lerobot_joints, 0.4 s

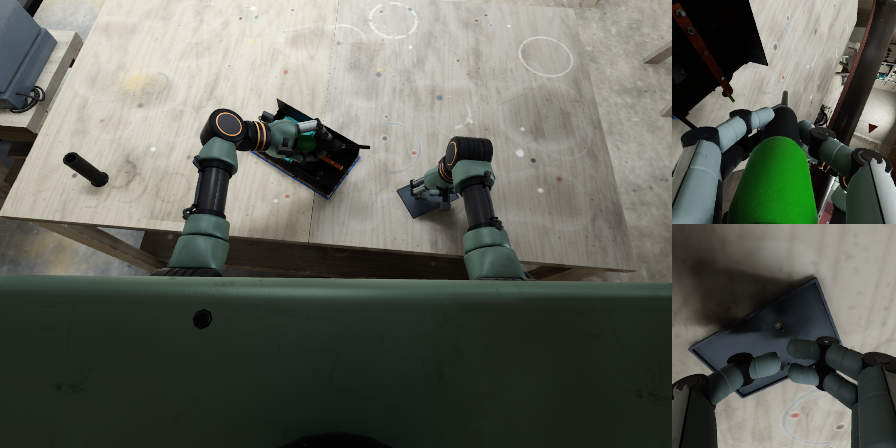R joints 11 3 72 7 -77 -92, 505 -240 40, 12 7 -99, -2 100 7, 5, tips 0 -11 129, 12 10 131, -12 10 131. L joints 13 -3 78 52 -72 110, 562 39 185, 31 -78 -55, 31 -47 83, 20, tips 0 19 144, 12 -17 146, -12 -20 146. Torso joints 855. Base. Camera 111 3 830, 36 0 -93, 1 -100 0
{"right_j1.pos": 11.5, "right_j2.pos": 2.7, "right_j3.pos": 72.4, "right_j4.pos": 7.3, "right_j5.pos": -77.1, "right_j6.pos": -92.3, "right_grip.pos": 4, "right_thumb_x.pos": 0.0, "right_thumb_y.pos": -11.5, "right_thumb_z.pos": 129.4, "right_index_x.pos": 11.5, "right_index_y.pos": 10.4, "right_index_z.pos": 130.8, "right_middle_x.pos": -11.5, "right_middle_y.pos": 10.4, "right_middle_z.pos": 130.9, "left_j1.pos": 13.0, "left_j2.pos": -2.5, "left_j3.pos": 78.2, "left_j4.pos": 51.9, "left_j5.pos": -72.3, "left_j6.pos": 109.9, "left_grip.pos": 16, "left_thumb_x.pos": 0.0, "left_thumb_y.pos": 18.6, "left_thumb_z.pos": 144.4, "left_index_x.pos": 11.5, "left_index_y.pos": -16.6, "left_index_z.pos": 145.9, "left_middle_x.pos": -11.5, "left_middle_y.pos": -19.6, "left_middle_z.pos": 145.9, "t1.pos": 855.0, "forward.pos": 0.0, "left.pos": 0.0, "turn_left.pos": 0.0}

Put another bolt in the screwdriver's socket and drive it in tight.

{"right_j1.pos": 11.4, "right_j2.pos": 2.7, "right_j3.pos": 72.5, "right_j4.pos": 7.3, "right_j5.pos": -77.1, "right_j6.pos": -92.3, "right_grip.pos": 4, "right_thumb_x.pos": 0.0, "right_thumb_y.pos": -11.7, "right_thumb_z.pos": 130.0, "right_index_x.pos": 11.5, "right_index_y.pos": 10.0, "right_index_z.pos": 130.5, "right_middle_x.pos": -11.5, "right_middle_y.pos": 10.0, "right_middle_z.pos": 130.6, "left_j1.pos": 12.9, "left_j2.pos": -2.5, "left_j3.pos": 78.5, "left_j4.pos": 51.9, "left_j5.pos": -72.4, "left_j6.pos": 110.0, "left_grip.pos": 4, "left_thumb_x.pos": 0.0, "left_thumb_y.pos": -10.9, "left_thumb_z.pos": 128.8, "left_index_x.pos": 11.5, "left_index_y.pos": 6.8, "left_index_z.pos": 135.6, "left_middle_x.pos": -11.5, "left_middle_y.pos": 7.9, "left_middle_z.pos": 133.6, "t1.pos": 855.1, "forward.pos": 0.0, "left.pos": 0.0, "turn_left.pos": 0.0}
